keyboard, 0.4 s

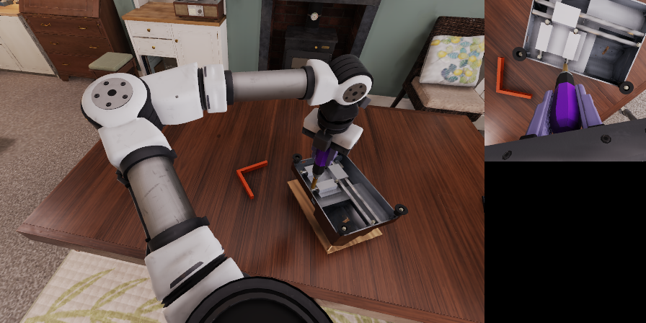R 203 414 388, 11 99 12, 74 0 -67, 29. Base. Head 11 48. Camera 694, 0 74 67, 100 0 0

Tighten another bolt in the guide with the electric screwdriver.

> d4 f1 w4 x12
